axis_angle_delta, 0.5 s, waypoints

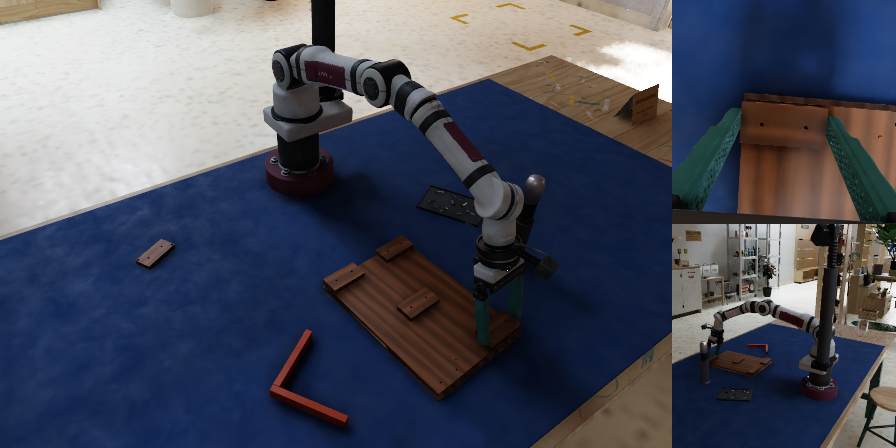R 623 37 39, 26 2 -96, 8 -100 0, 75. Camera 923 -510 741, -63 42 -65, 55 83 1

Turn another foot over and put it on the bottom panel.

position: 0.7 0.4 -0.4; rotation: 0.11 -0.97 0.23 0.3; gripper: 6.5
